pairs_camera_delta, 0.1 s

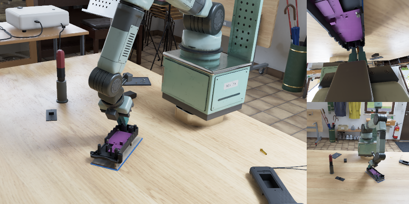R -101 60 1262, 15 53 83, -94 -18 28, 9. Camera 1405, 6 -91 -40

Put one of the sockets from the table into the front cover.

position x=-1 y=+1 z=+0 grip=-9
